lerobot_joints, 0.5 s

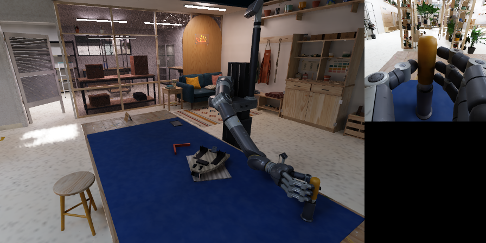R joints -42 94 43 61 109 51 -109, 338 859 145, 1 100 2, 100 -1 -1, 33, tips 0 -27 175, 30 29 179, 0 29 178, -30 30 178. Torso joints 820. Base. Camera 1134 1188 690, -47 -82 -33, -86 50 -2
{"j1.pos": -42.0, "j2.pos": 93.6, "j3.pos": 42.8, "j4.pos": 61.2, "j5.pos": 109.0, "j6.pos": 50.7, "j7.pos": -108.9, "grip.pos": 22, "thumb_x.pos": 0.0, "thumb_y.pos": -27.1, "thumb_z.pos": 174.7, "index_x.pos": 30.3, "index_y.pos": 29.2, "index_z.pos": 178.8, "middle_x.pos": 0.0, "middle_y.pos": 29.4, "middle_z.pos": 178.4, "ring_x.pos": -30.3, "ring_y.pos": 29.8, "ring_z.pos": 178.1, "t1.pos": 820.4, "forward.pos": 0.0, "left.pos": 0.0, "turn_left.pos": 0.0}

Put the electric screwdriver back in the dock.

{"j1.pos": -42.0, "j2.pos": 93.6, "j3.pos": 42.8, "j4.pos": 61.2, "j5.pos": 109.1, "j6.pos": 50.7, "j7.pos": -108.9, "grip.pos": 30, "thumb_x.pos": 0.0, "thumb_y.pos": -35.1, "thumb_z.pos": 175.8, "index_x.pos": 30.3, "index_y.pos": 35.0, "index_z.pos": 178.7, "middle_x.pos": 0.0, "middle_y.pos": 34.3, "middle_z.pos": 178.4, "ring_x.pos": -30.3, "ring_y.pos": 33.6, "ring_z.pos": 177.9, "t1.pos": 820.5, "forward.pos": 0.0, "left.pos": 0.0, "turn_left.pos": 0.0}
